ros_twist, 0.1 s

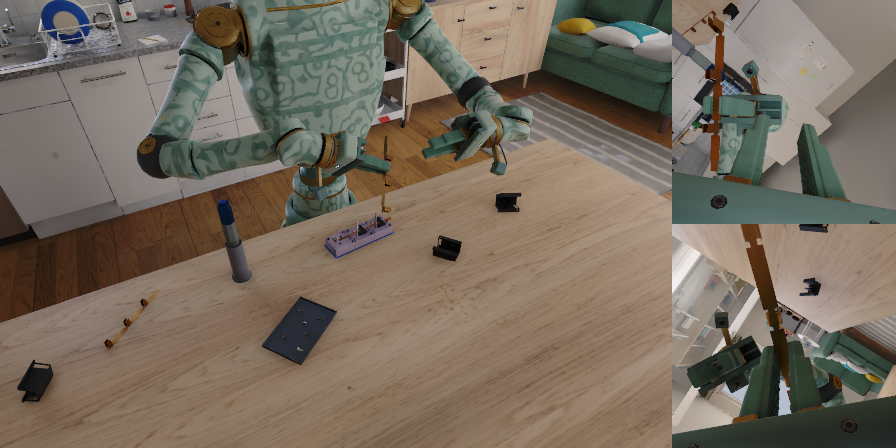R 436 -28 1021, 17 87 -45, -72 -20 -66, 10. L 494 54 1071, -1 -100 1, 51 0 86, 26. Base. Camera 1122 -447 1517, -71 31 -63, 44 90 -5

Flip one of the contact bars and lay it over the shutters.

right_twist: {linear: {x: -0.044, y: 0.003, z: -0.085}, angular: {x: -0.55, y: 0.31, z: -0.27}}
right_gripper: {position: 0.000}
left_twist: {linear: {x: 0.001, y: 0.018, z: 0.004}, angular: {x: 0.00, y: 0.00, z: 0.00}}
left_gripper: {position: 0.026}
cmd_vel: {linear: {x: 0.000, y: 0.000}, angular: {z: 0.00}}
